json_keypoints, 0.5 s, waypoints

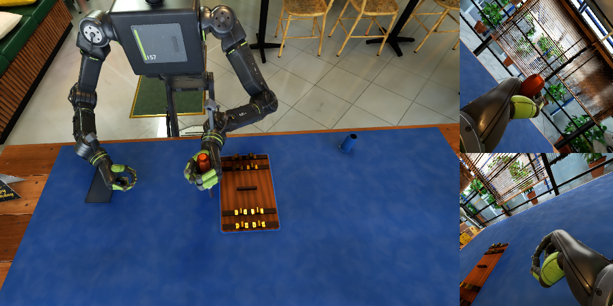R 496 -110 89, 5 91 -42, 100 -6 -1, 0, tips 18 39 106, 20 52 108, 6 45 64, -10 42 57, -22 42 52. L 636 115 342, 67 -74 7, -73 -67 -13, 0, tips 35 -64 102, 20 -37 68, 6 -36 68, -9 -32 64, -22 -30 62. Base. Camera 860 225 824, -53 0 -85, 4 100 -2
{"right": {"points": [490.2, -218.7, 139.2, 486.4, -109.5, 88.7, 506.4, -110.7, 88.5], "thumb": [18.0, 39.2, 106.1], "index": [19.6, 51.7, 108.0], "middle": [6.3, 44.6, 63.9], "ring": [-10.5, 42.3, 57.0], "little": [-21.8, 41.8, 51.8]}, "left": {"points": [555.8, 204.5, 333.8, 628.4, 108.7, 340.8, 643.1, 122.1, 343.3], "thumb": [35.1, -64.0, 102.3], "index": [19.9, -37.4, 67.9], "middle": [5.6, -36.1, 67.9], "ring": [-9.2, -32.0, 63.8], "little": [-21.5, -30.4, 61.7]}, "base": [0.0, 0.0, 0.000]}

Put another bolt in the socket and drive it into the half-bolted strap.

{"right": {"points": [523.0, -142.1, 118.8, 521.9, -21.7, 117.6, 541.8, -23.1, 117.5], "thumb": [18.4, 42.4, 104.5], "index": [20.1, 49.0, 105.9], "middle": [6.3, 44.1, 64.2], "ring": [-9.7, 41.7, 57.5], "little": [-21.4, 41.7, 52.0]}, "left": {"points": [511.6, 114.3, 392.9, 585.9, 19.6, 396.8, 600.4, 33.2, 399.2], "thumb": [34.6, -65.7, 101.5], "index": [21.5, -46.5, 58.0], "middle": [5.2, -46.2, 58.1], "ring": [-10.2, -43.9, 53.6], "little": [-21.9, -41.2, 47.5]}, "base": [0.2, 0.3, 0.000]}
